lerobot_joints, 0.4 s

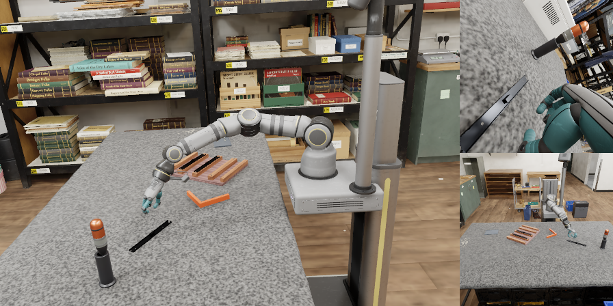R joints 17 78 60 53 -43 35 -47, 682 156 68, 23 -8 -97, 49 87 5, 17, tips 14 19 91, 14 60 92, 5 37 62. Torso joints 513. Base. Camera 366 1368 743, 2 -93 -36, -100 0 -6
{"j1.pos": 17.3, "j2.pos": 77.6, "j3.pos": 59.8, "j4.pos": 53.0, "j5.pos": -43.1, "j6.pos": 35.0, "j7.pos": -47.4, "grip.pos": 21, "thumb_x.pos": 13.6, "thumb_y.pos": 18.9, "thumb_z.pos": 90.8, "index_x.pos": 14.0, "index_y.pos": 60.4, "index_z.pos": 91.8, "middle_x.pos": 5.4, "middle_y.pos": 36.8, "middle_z.pos": 62.3, "t1.pos": 513.3, "forward.pos": 0.0, "left.pos": 0.0, "turn_left.pos": 0.0}

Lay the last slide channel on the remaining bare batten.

{"j1.pos": 17.5, "j2.pos": 77.6, "j3.pos": 59.9, "j4.pos": 53.2, "j5.pos": -43.1, "j6.pos": 34.9, "j7.pos": -47.5, "grip.pos": 22, "thumb_x.pos": 13.7, "thumb_y.pos": 18.5, "thumb_z.pos": 90.9, "index_x.pos": 14.0, "index_y.pos": 60.4, "index_z.pos": 91.7, "middle_x.pos": 5.4, "middle_y.pos": 36.8, "middle_z.pos": 63.0, "t1.pos": 513.2, "forward.pos": -0.7, "left.pos": 42.8, "turn_left.pos": -0.1}
